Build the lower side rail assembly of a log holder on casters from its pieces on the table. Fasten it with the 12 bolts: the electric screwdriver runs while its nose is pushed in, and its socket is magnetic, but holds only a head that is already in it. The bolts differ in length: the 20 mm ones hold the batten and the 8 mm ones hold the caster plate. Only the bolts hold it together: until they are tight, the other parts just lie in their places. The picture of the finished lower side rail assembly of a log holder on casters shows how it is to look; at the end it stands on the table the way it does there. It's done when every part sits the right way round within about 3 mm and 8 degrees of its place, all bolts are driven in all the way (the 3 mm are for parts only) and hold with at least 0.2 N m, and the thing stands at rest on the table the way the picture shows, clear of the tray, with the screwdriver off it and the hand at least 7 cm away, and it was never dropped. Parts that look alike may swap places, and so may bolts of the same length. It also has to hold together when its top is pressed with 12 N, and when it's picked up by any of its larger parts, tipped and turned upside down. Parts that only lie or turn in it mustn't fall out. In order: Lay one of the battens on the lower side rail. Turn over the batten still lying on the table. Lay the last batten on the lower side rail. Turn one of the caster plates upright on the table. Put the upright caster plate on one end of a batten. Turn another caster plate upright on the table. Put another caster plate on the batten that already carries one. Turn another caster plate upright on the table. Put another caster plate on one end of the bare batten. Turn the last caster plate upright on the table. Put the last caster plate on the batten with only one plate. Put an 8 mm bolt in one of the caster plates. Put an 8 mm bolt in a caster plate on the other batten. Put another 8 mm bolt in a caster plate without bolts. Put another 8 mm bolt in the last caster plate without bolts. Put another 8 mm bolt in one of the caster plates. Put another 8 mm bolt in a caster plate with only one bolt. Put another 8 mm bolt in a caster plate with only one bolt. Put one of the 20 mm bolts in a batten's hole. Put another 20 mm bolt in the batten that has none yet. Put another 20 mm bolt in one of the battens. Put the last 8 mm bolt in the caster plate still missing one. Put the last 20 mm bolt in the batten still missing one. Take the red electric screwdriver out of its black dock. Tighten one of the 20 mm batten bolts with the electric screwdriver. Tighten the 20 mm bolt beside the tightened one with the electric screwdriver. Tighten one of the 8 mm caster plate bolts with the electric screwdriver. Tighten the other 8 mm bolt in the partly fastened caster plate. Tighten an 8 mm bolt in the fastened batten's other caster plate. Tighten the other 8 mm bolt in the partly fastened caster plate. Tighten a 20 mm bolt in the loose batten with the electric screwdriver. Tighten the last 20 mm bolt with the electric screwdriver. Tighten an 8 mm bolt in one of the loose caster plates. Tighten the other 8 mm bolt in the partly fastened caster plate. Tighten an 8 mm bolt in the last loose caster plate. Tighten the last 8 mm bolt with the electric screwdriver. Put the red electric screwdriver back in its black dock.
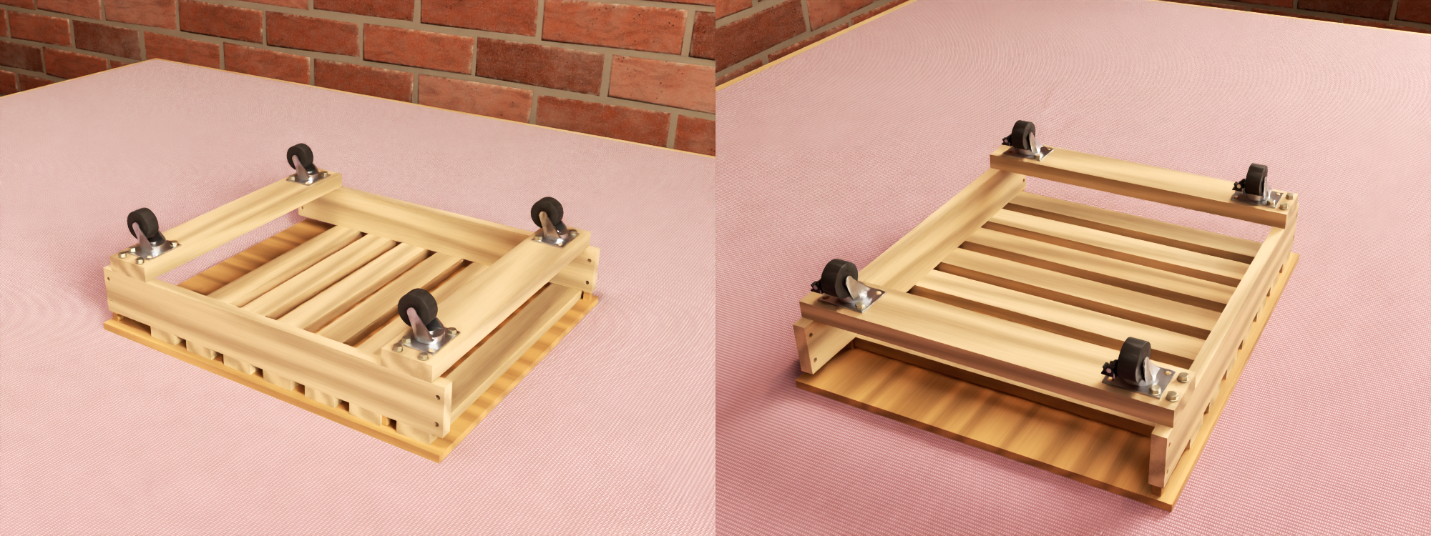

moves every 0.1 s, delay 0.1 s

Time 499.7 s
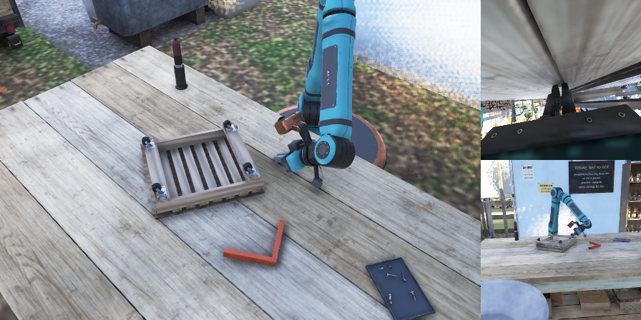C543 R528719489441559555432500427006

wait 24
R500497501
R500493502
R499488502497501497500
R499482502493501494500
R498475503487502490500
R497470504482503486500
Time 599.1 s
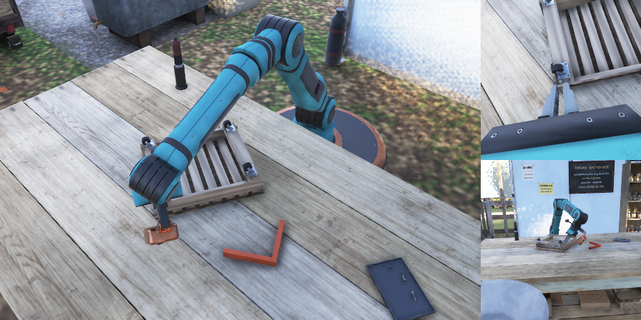C543 R447700431484583553595499530010

hold
hold
hold
hold
hold
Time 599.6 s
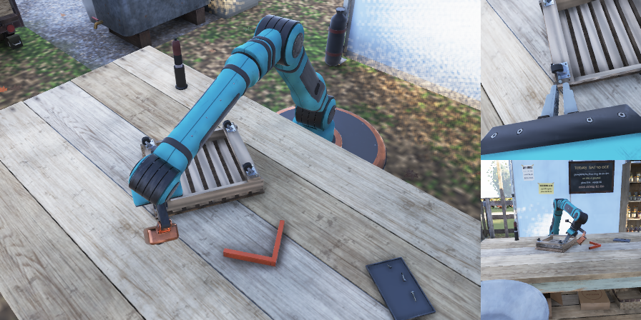C543 R447700431484583553595499530010

hold
hold
hold
hold
hold
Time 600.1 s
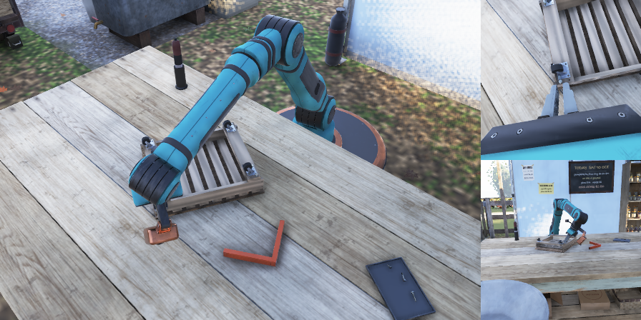C543 R447700431484583553595499530010

hold
hold
hold
hold
hold
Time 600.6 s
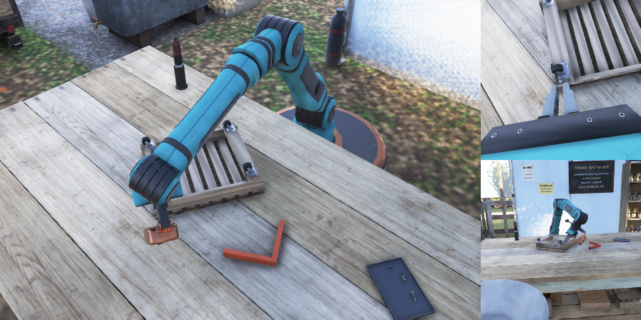C543 R447700431484583553595499530010

R500497502
R500495502
R503492501499500500500
R507490499498500499500
R516492496495501499500
R527497491492501498500
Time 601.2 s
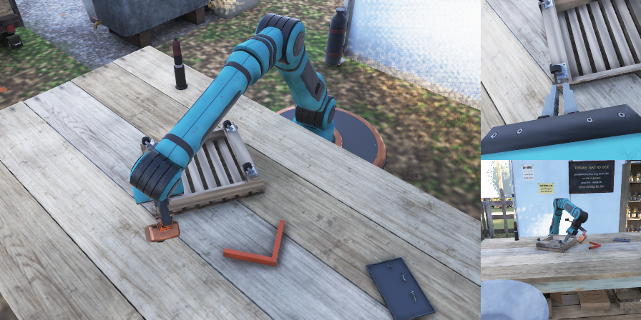C543 R450698430485585551595499530010

R540501487489501498500
R551502483488502497500
R556503481486502497500
R557503479486502497500
R557502479485502497500
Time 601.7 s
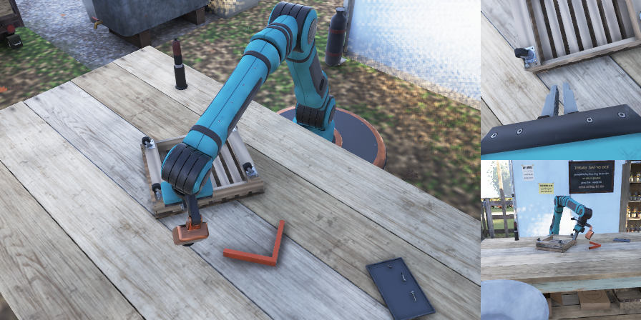C543 R472700422488593535596502527010

R557500479485502497500
R557500480485502496500
R558499480486502496500
R558500480486502496500
R558500479485502497500
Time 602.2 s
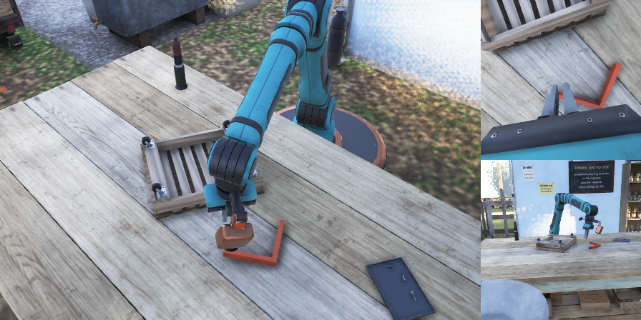C543 R498700411494599514597503524010

R558500480485502497500
R558498480485502497500
R558498479485502496500
R558498479485502496500
R557499479485502496500
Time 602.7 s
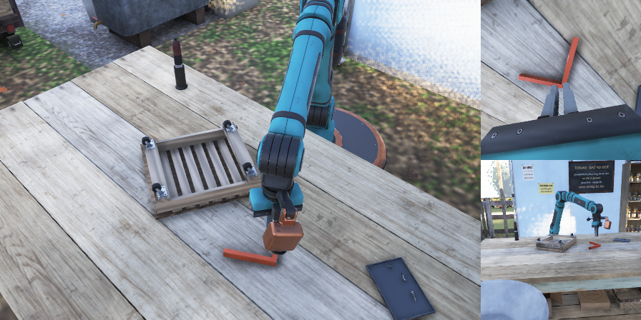C543 R524700401498600491598504520010

R558499479486502497500
R558499480486502497500
R558498479485502497500
R557498480485502497500
R557498479485501497500
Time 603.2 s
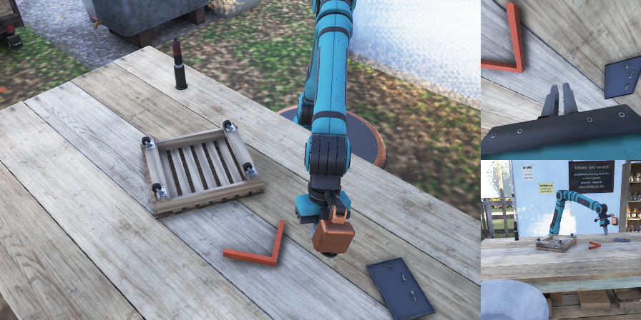C543 R550700391501595470599504516010

R558501479485501496500
R558503479485502496500
R558506480485502496500
R557508479486502497500
R555512480486501497500
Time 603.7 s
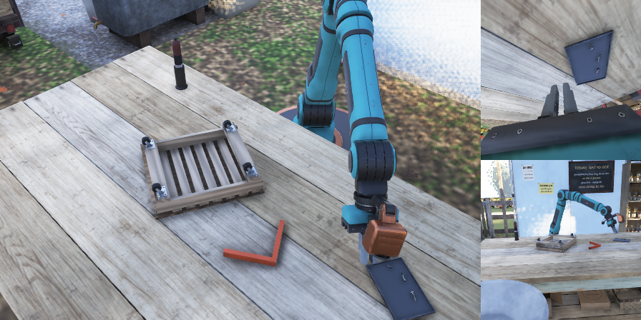C543 R577703381504586449599502512010

R552515481485502497500
R544517485486502497500
R535516489487501497500
R525514492489501497500
R518512495491500498500
